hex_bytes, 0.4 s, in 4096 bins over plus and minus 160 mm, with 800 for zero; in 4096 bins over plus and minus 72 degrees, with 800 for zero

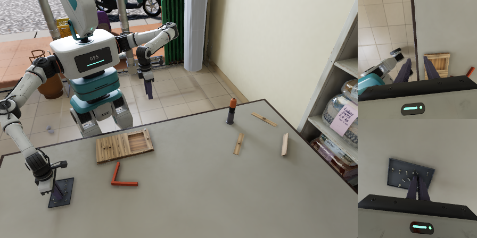R -583 986 574, 0 100 0, 29 0 -96, 6. L -184 769 1087, 0 100 0, 37 0 -93, 43. Base. Camera 1761, -1 66 75, 100 2 0

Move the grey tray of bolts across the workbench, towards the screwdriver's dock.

800800800800800800D5F800800800800800800A97800800800
